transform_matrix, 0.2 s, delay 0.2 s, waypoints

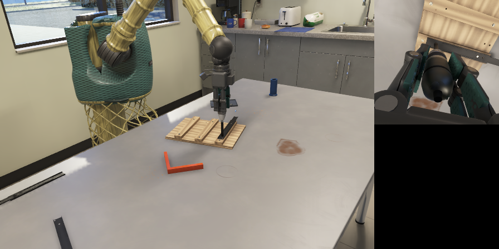R 700 -587 926, 0 1 -100, 21 98 1, 33. Base. Camera 831 -1717 1374, -22 88 -42, 98 21 -6
matrix: -0.977 0.215 0.000 0.700 0.215 0.977 0.011 -0.587 0.003 0.011 -1.000 0.926; gripper: 0.033
base: 0.000 0.000 0.000

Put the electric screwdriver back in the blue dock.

matrix: -0.978 0.208 -0.004 0.700 0.208 0.978 0.016 -0.586 0.007 0.014 -1.000 0.922; gripper: 0.023
base: 0.000 0.000 0.001
